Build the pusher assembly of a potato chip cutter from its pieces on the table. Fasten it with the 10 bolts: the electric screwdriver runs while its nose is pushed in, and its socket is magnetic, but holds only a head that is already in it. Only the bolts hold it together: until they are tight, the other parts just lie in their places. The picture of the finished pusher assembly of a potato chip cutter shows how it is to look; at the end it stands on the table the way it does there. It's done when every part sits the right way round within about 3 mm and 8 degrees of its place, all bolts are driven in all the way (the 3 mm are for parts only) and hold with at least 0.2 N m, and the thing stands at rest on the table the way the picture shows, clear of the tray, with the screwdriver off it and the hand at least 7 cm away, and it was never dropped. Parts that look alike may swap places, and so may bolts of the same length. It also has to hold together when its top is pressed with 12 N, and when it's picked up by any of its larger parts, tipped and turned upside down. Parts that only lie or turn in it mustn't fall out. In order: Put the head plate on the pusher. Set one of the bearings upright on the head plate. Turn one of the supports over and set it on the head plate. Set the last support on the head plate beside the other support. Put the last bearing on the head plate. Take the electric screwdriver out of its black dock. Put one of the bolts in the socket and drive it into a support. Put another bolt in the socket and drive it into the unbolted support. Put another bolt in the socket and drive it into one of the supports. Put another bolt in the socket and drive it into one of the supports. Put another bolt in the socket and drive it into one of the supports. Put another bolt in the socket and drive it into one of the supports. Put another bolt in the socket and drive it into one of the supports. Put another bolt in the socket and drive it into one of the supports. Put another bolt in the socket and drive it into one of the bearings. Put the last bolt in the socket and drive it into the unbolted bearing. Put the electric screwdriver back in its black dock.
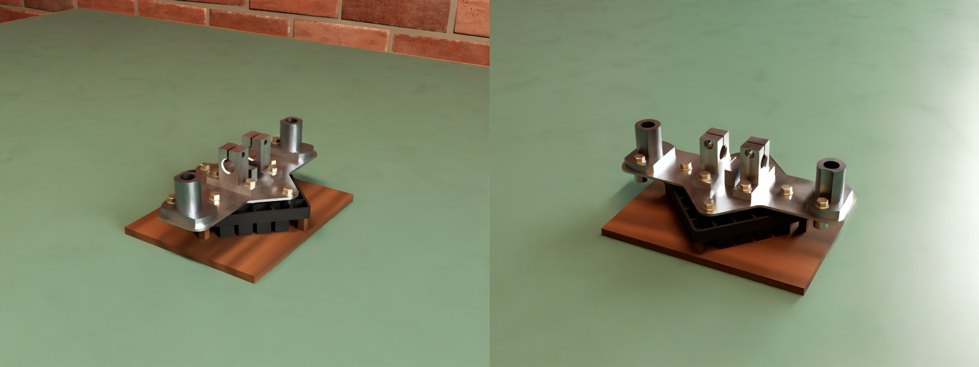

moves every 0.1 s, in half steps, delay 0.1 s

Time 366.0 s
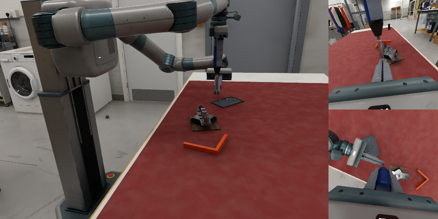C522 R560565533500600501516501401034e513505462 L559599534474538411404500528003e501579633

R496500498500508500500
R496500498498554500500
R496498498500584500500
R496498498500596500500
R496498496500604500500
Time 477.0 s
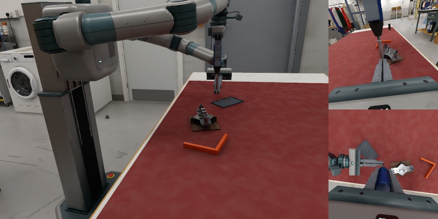C522 R560565533500600500472500404034e513507463 L560598534475538411404500527003e514549647

R496498496
R498498498
R498500498
hold
R496496498
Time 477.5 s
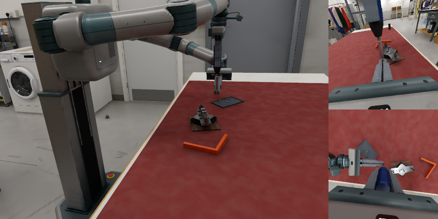C522 R560565533499600500472500404034e513507462 L560599534475538411404500527003e514549647

R496494498
hold
hold
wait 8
R496496496
R494498494
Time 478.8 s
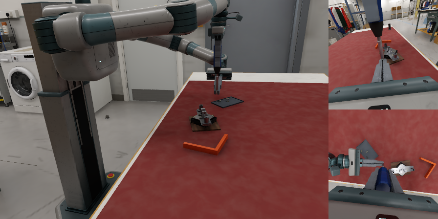C522 R560565533500600500472500404034e513507462 L560598534475538411404500527003e514549647

R494498492
hold
R496496500
R498496504
R498496508
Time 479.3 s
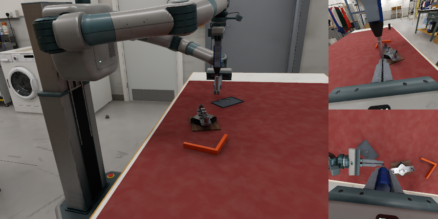C522 R560565533500600501472501404034e513507462 L559599534475538411404500527003e514549647

R500496506
hold
R498496498
R496496492
R496498490
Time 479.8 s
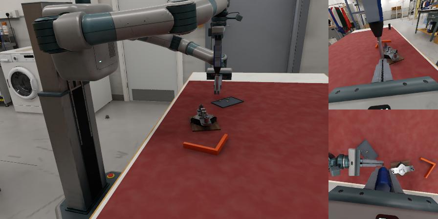C522 R560565534500600499473499404034e513507463 L560598534475538411404500527003e514549647

R496498494
R496498498500494500500
R496498500498474500500
R496498502500454500500
R496500500500436500500
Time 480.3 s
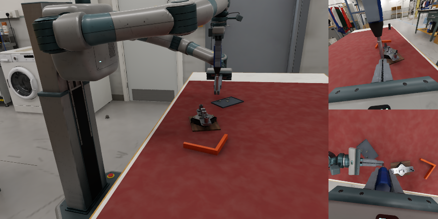C522 R560565533500600500486500401034e513507462 L559599534475538411404500527003e514549647

R496500498500428500500
R496500498500430500500
R496498500500450500500
R496496500500498500500
R496494500500544500500
